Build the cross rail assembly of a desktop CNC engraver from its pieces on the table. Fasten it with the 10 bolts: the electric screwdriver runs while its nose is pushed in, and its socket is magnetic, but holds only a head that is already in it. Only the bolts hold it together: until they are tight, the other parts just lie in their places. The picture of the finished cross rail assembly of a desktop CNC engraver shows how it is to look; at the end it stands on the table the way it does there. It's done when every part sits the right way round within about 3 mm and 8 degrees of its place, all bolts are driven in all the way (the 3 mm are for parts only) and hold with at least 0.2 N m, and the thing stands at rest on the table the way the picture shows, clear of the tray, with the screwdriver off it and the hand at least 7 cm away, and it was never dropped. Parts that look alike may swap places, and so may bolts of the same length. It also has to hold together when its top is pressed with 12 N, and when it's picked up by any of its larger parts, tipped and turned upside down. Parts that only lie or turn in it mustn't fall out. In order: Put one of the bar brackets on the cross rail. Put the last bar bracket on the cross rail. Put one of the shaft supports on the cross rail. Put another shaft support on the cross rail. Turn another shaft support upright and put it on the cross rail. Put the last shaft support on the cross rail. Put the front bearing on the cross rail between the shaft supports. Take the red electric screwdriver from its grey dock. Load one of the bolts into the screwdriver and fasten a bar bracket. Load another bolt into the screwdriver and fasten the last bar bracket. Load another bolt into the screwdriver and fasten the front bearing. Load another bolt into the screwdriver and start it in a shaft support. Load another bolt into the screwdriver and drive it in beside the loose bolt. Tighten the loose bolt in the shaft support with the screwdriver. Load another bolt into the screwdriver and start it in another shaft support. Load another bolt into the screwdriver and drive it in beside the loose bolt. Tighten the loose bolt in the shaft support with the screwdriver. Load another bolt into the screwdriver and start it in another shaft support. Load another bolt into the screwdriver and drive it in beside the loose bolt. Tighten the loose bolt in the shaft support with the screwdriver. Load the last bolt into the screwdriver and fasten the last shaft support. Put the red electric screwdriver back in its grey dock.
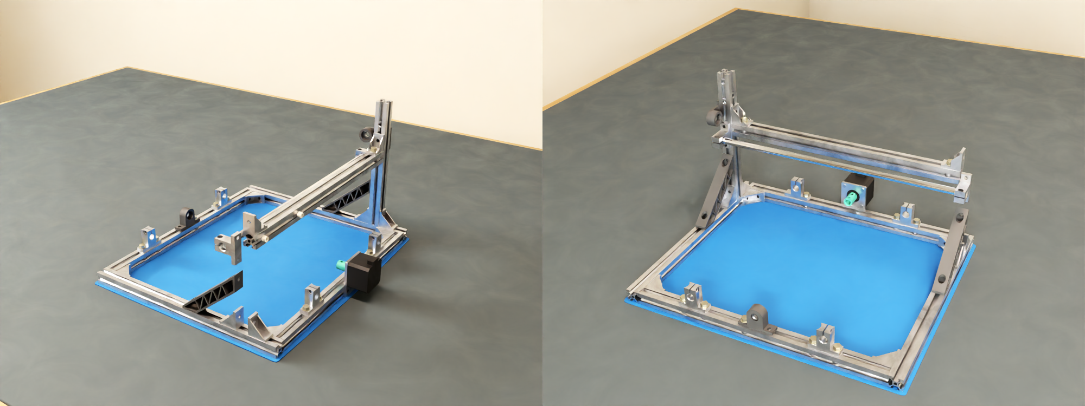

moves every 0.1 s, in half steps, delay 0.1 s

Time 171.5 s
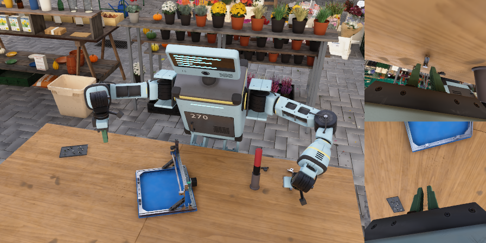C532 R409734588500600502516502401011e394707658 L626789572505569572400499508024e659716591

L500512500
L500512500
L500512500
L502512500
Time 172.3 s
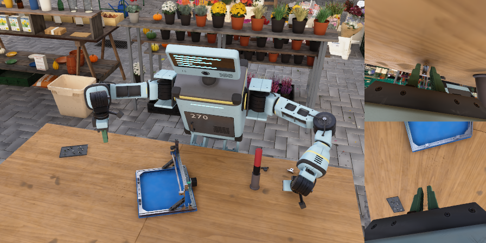C532 R409734588500600502516502401011e394707658 L626794572505569572400499508024e658718590

L500510500
L500508500
L500500500
hold
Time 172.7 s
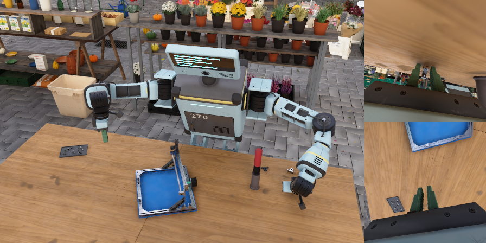C532 R409734588500600502516502401011e394707658 L626794572505569572400500508024e658718589

hold
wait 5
L500498500
L500496500500500500476
hold
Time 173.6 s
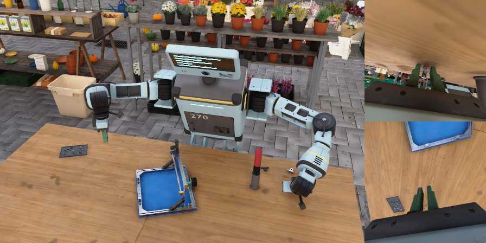C532 R409734588500600502516502401011e394707658 L626794572505569572400499508023e658718589

hold
hold
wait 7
L500494500500498500500
L498476498498496498500
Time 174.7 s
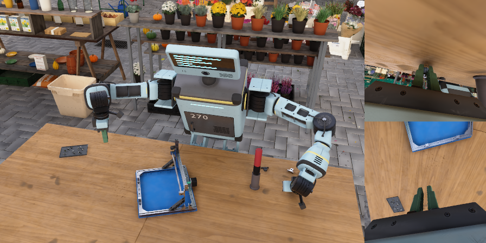C532 R409734588500600502516502401011e394707658 L626794572505569572400499508010e658718590

L499462496500490492500
L499466496498470477500
L497478495499452463500
L496486491502444458500
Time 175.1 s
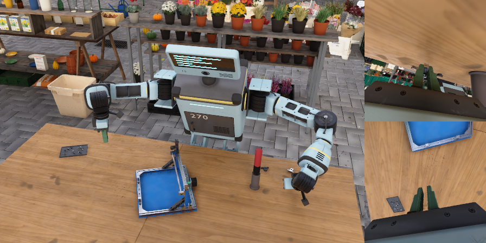C532 R409734588500600502516502401011e394707658 L625787571501569572402515486010e660716592

L494490487502444458500
L495494485502444458500e495490495
Re500500500 L495496485505444456500
L495498485507444456500
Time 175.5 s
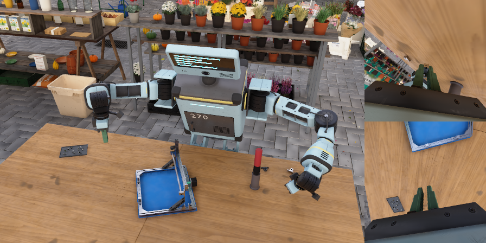C532 R409734588500600501516501401011e394706658 L624785568492569572426544450010e659715591

L496502487508446457500
L495498485508446459500e495492493
L494500487510444457500
L496498487512444458500
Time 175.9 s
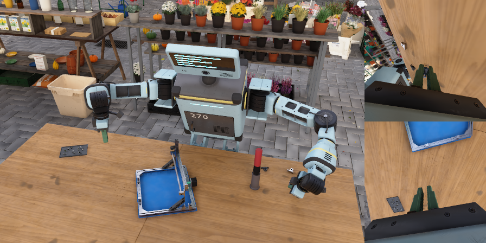C532 R409734588500600502516502401011e394708657 L624786565485568572463563432010e658715590

L496500487512446458500
L496502487514446458500
L496502487516446458500
L496502489518446459500
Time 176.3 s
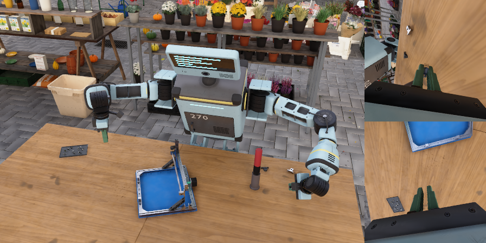C532 R409734588500600502516502401011e394708657 L623785562476567571514574435010e658715589

L494500489520446459500
L496500487520446459500
L496500487522446460500
L496500489524448460500e498510500
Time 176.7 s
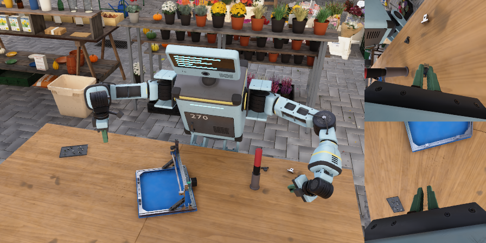C532 R409734588500600502516502401011e394708657 L622786560468565569559571461010e657715588

L496500489526448460500
L496502487526448460500
L496502487528448461500
L495500485530448461500e498510498
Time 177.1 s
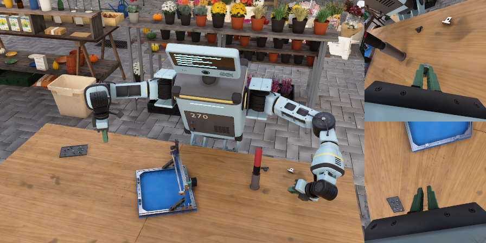C532 R409734588500600502516502401011e394707658 L621786557460562567585553502010e656717588

Re500500500 L497500485530450461500
L497500485532452461500e495508495
L495502485532452463500
L498512489533454466500
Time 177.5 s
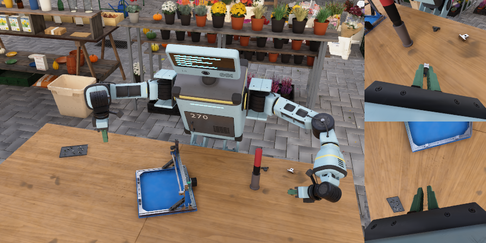C532 R409734588500600502516502401011e394708657 L620786554452559565587522544010e655719587

L498514491526462472500
L499530496515478485500
L500532498505492495500e491524494
L500520498
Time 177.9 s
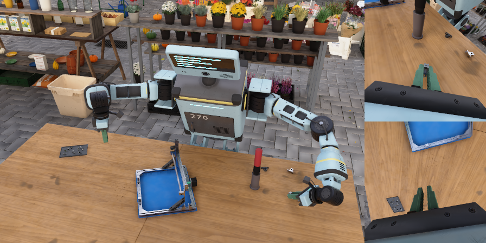C532 R409734588500600502516502401011e394707657 L620790553447557563576500565010e654722585

hold
L500502502
hold
hold
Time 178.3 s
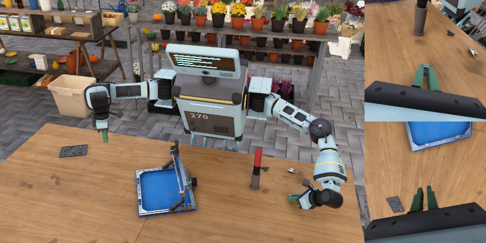C532 R409734588500600502516502401011e394707658 L620792553447557562576500565010e653723585

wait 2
L500502500
L500506500
L498508500
L500510500
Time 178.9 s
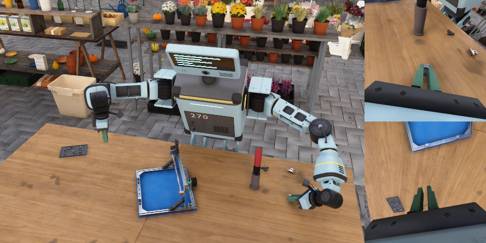C532 R409734588500600502516502401011e394707658 L620793553447557562576500565010e653723585

L500510500
L500500500
hold
hold
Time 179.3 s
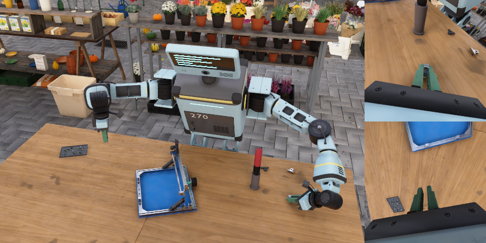C532 R409734588500600502516502401011e394707658 L620793553447557563576500565010e653724585

hold
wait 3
L502500500500500500515
hold
hold
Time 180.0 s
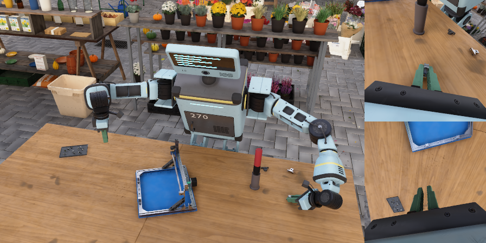C532 R409734588500600502516502401011e394707658 L620793553447557562576500565024e653724585

hold
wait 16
L500496500
L500478500
L499460496500498498500
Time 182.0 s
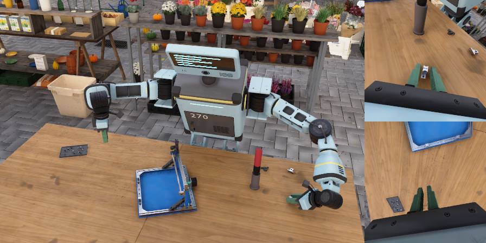C532 R409734588500600502516502401011e394707658 L620792553447557562576500565025e654723586

L491458472498486487500
L484468448496472477500
L480480435496460471500
L479488433494452466500
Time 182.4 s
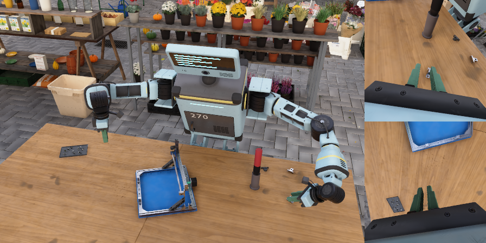C532 R409734588500600502516502401011e394707658 L617784541445568548558489581025e655718586

L478492435492444466500e509472508
L481492439492442470504
L483492442493440474500
L481494441492438478500
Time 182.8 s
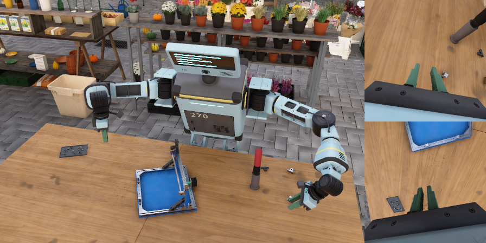C532 R409734588500600502516502401011e394706658 L613783528447582520515486598029e657713588

L481494439492438480500
L483494440491436484500
L482494437490436488500e505482505
L482492435489436492503
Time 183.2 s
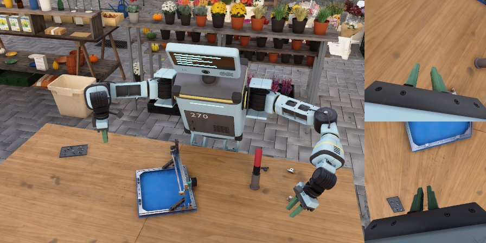C532 R409734588500600502516502401011e394707658 L609781515454588490468493594030e658710590

L482492435489440496500
L483492440488448500495
L487496451492462500500
L491496464494474501500
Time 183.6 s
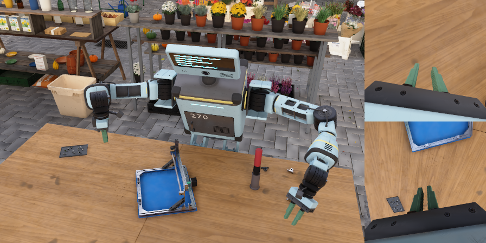C532 R409734588500600502516502401011e394707657 L605780503461587469438500578027e656708587

L496498481
L499500496498496500500
hold
hold
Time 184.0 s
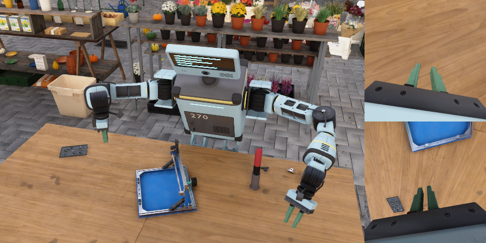C532 R409734588500600502516502401011e394707657 L605779501462586467435501576027e655708587

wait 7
B499500500
B491500500
B478500500
B464500500
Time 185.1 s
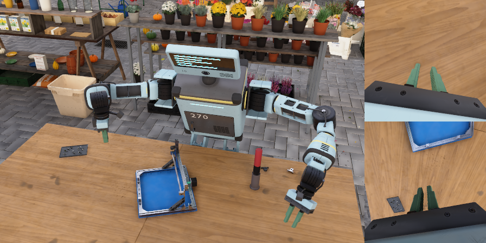C532 R410735591500600502516502401011e395707661 L606780504462587467435501576027e656708590

B453500500
B444501500
B440501500
B441500500
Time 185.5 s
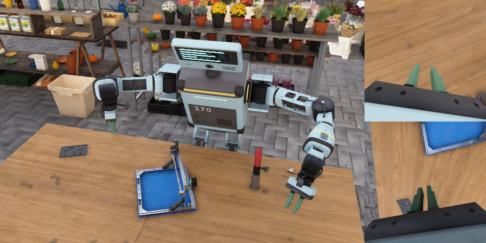C532 R417734614500600502516502401011e401707683 L613780527462586467435501576027e663708612

B444500500
B451500500
B462500500
L499504496502500500500 B475500500
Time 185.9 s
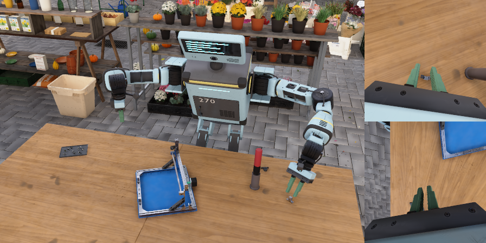C532 R423734635500600501516501401011e407707704 L619779548462586466435501576027e668708633

B489500500
hold
hold
hold
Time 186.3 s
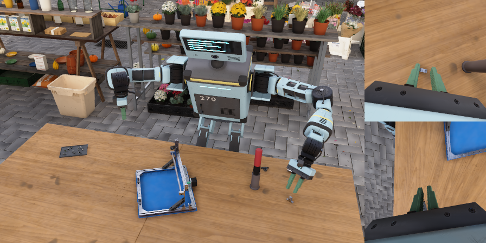C532 R423734636500600502516502401011e408707707 L619780550462587467435500576027e669708635

hold
hold
hold
hold
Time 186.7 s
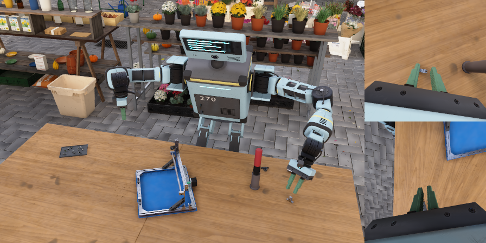C532 R423734637500600502516502401011e408707706 L619780550462587467435500576027e669708635

hold
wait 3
L500502500
L500520500
L500542498
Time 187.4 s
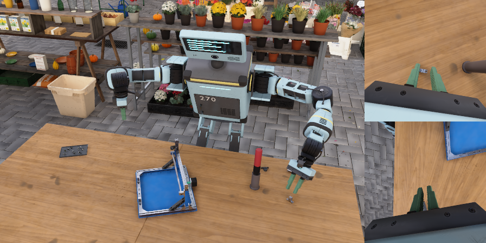C532 R423734637500600502516502401011e408707707 L619780550462587467435500576027e669709635

L500538498
L500516498
L500502500498500500500
hold
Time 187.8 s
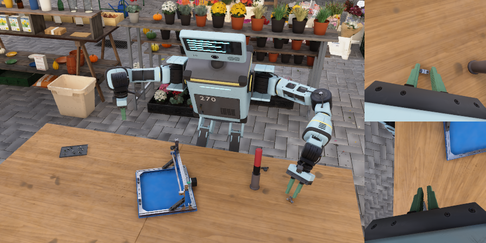C532 R423734637500600502516502401011e408707707 L619786550462587467435501576027e668710634

hold
hold
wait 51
L500504500
L502506502502500500500
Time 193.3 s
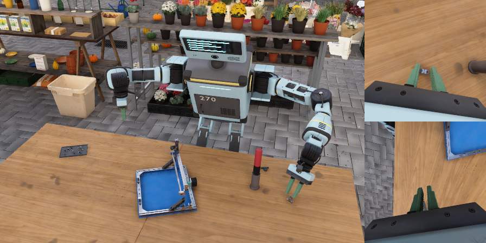C532 R423734637500600502516502401011e408707707 L619786550462586467435501576027e668711634

L502508502
L500510500
L500512500
L500510500
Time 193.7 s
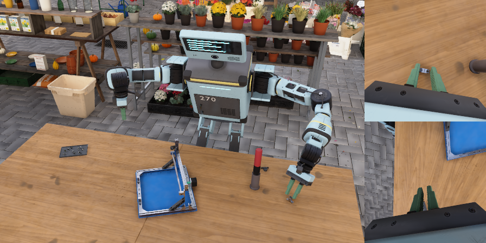C532 R423734637500600502516502401011e408707707 L619788550462587468435500576027e668712634

L500510500
L498510500
L498512500
L500510500
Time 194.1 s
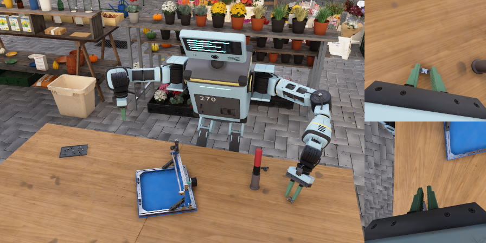C532 R423734637500600502516502401011e408707707 L619791550462587468435500576027e667712633

L502510500
L500510500
L500508500
hold
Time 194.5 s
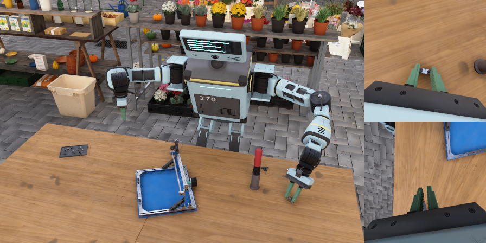C532 R423734637500600502516502401011e408707707 L619793550462587468435500576027e667713633

hold
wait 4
L500500500500500500473
hold
hold
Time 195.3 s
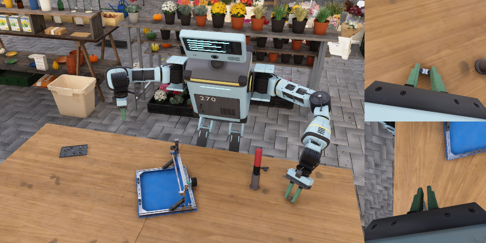C532 R423734637500600502516502401011e408707707 L619793550462587467435500576015e667713633

hold
hold
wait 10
L498488500
L496466499
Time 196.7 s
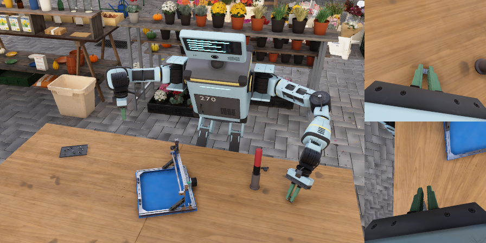C532 R423734637500600502516502401011e408707707 L619792550462587468435500576013e667713633

L492440500e507472507
L483418505500504500500
L475406505500508498500
L469404504502508498500
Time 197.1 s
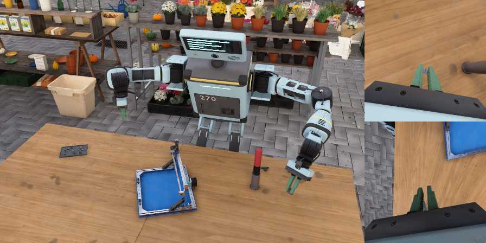C532 R423734637500600502516502401011e408707707 L615773551462587469438501578013e669707635

L463402503500508500500e492462498
L458404504500510500500
L455406503500510498500
L448412504502510500500
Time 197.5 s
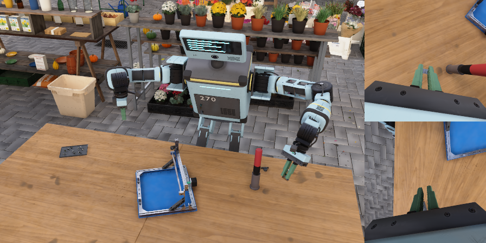C532 R423734637500600502516502401011e408707707 L607755552460587471442501582013e666699634

L438424506502510500500
L424440505500510500500e460464478
L409458505500510500500
L402478503500512498500
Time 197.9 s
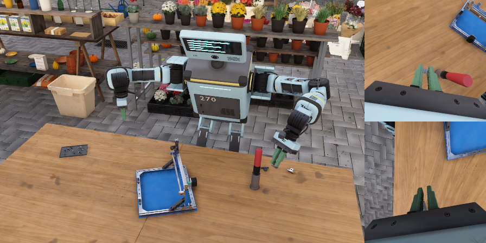C532 R423734637500600502516502401011e408708706 L591742553458587475449501586013e658692630

L396490502500512500500
L395500506500512500500e435486467
L395500508500512500500
L396500508500512500500
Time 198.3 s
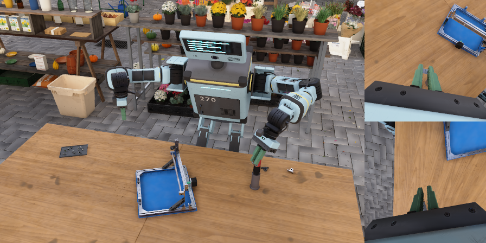C532 R423734637500600502516502401011e408708706 L566740554457588480458500591013e644689622

L397500506500512502500e428494472
L399500505498512502500
L399502507498512500500
L399508507500512500500
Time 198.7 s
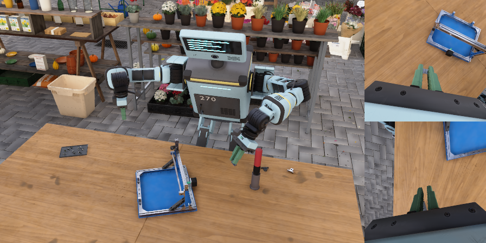C532 R423734637500600502516502401011e408707707 L544741555455588483466501594013e628689616

L397512506500510502500e416510483
L401524507500510502500
L411540507500510502500
L424556505500510502500
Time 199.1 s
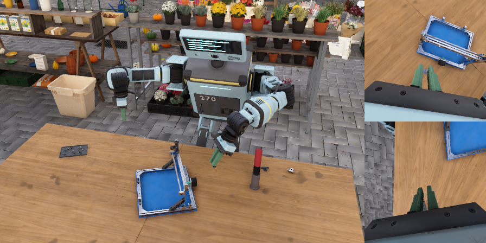C532 R423734637500600502516502401011e408707707 L525746556453587487473500596013e610693613

L436570504498510502500
L448584504498510500500e448548496
L456592504500508500500
L461594502500508502500
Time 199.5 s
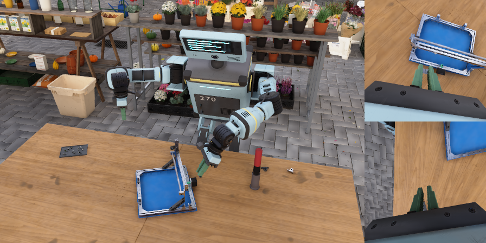C532 R423734637500600502516502401011e408707706 L513764557452587490480500598013e598705612

L463590503498508502500
L469588504498506500500
L475576501500504502500
L486558499
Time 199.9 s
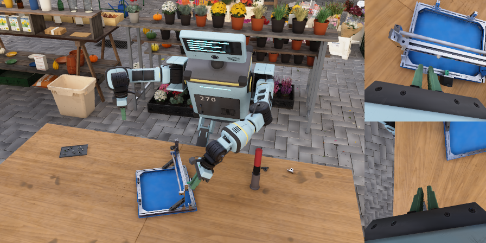C532 R423734637500600502516502401011e408707706 L506782557451587492485501599013e588718613

L496536499500500500500e482518507
L498514500
hold
L502502500
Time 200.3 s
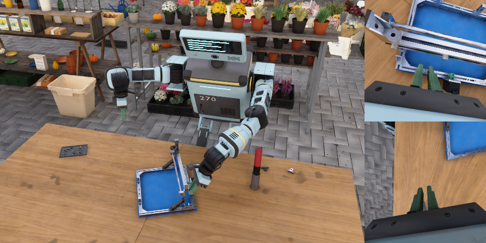C532 R423734637500600502516502401011e408707707 L505787557451587492485501599013e586721614

hold
hold
hold
hold
hold
L500500500
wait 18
L500500502
L499502504
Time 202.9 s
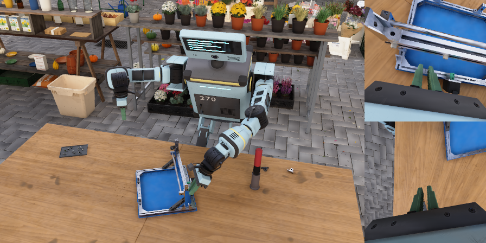C532 R423734637500600502516502401011e408707707 L506787557451587492485501599013e586721614

L499504504
L502508502
L502510500
L500508500
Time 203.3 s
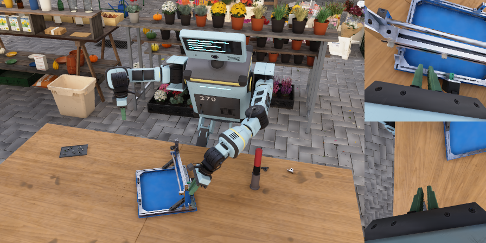C532 R423734637500600502516502401011e408707707 L506788558451587492485501599013e587721614

L498508500
L500508500
L500508500
L500500500
